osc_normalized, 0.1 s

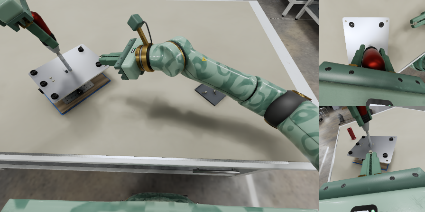R 526 168 155, 24 93 -28, 97 -25 0, 3. L 556 313 198, 16 -23 -96, -81 -58 0, 36. Base. Camera 198 2 455, 51 1 -86, 3 -100 0

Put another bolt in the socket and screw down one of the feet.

[0.000, 0.000, 0.000, 0.000, 0.000, 0.000, 0.99, 0.002, 0.001, 0.015, 0.000, 0.000, 0.000, 1.00, 0.000, 0.000, 0.000]
